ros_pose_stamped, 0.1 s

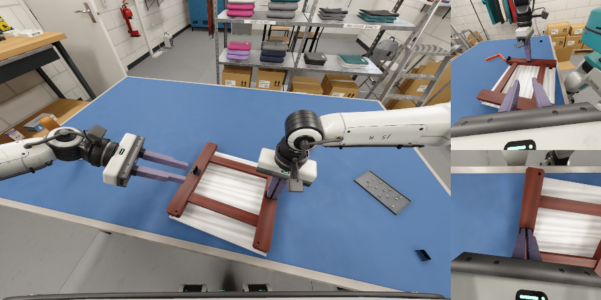R 377 -147 73, 0 0 -100, 35 94 0, 4. L 401 120 156, 1 -89 -46, -100 -1 1, 34. Base. Camera 148 0 537, 66 0 -75, -1 -100 0
right_pose: {position: {x: 0.3771, y: -0.1469, z: 0.0729}, orientation: {x: -0.176, y: -0.984, z: -0.002, w: 0.002}}
right_gripper: {position: 0.0044}
left_pose: {position: {x: 0.4008, y: 0.1203, z: 0.1561}, orientation: {x: 0.607, y: -0.600, z: 0.369, w: 0.369}}
left_gripper: {position: 0.0339}
base: {forward: 0.0000, left: 0.0000, turn_left: 0.000}

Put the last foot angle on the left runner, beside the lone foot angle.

right_pose: {position: {x: 0.3772, y: -0.1470, z: 0.0729}, orientation: {x: -0.177, y: -0.984, z: -0.003, w: 0.002}}
right_gripper: {position: 0.0015}
